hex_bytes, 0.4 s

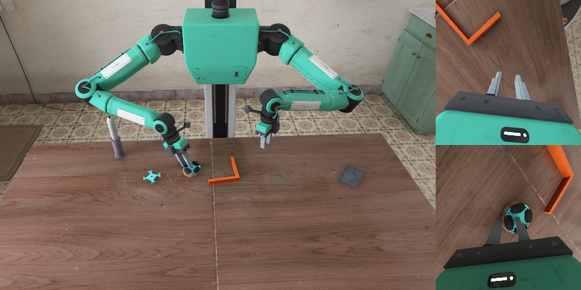R -143 962 993, 39 90 -21, 73 -44 -52, 31. L 196 853 1002, 0 100 0, 59 0 81, 31. Base. Camera 989, 0 65 76, 100 0 0

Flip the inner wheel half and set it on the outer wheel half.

7E68097138767FE648B76800800800800800800B8B800800800
